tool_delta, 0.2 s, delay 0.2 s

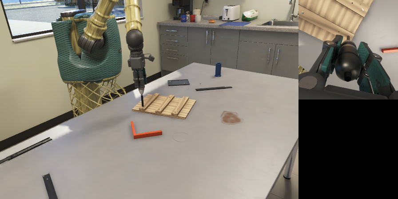R -72 445 1173, 5 100 2, -23 3 -97, 33. Base. Camera 1374, -3 42 91, 100 6 0

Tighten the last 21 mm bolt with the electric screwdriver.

R500500502500500500490 B500500500
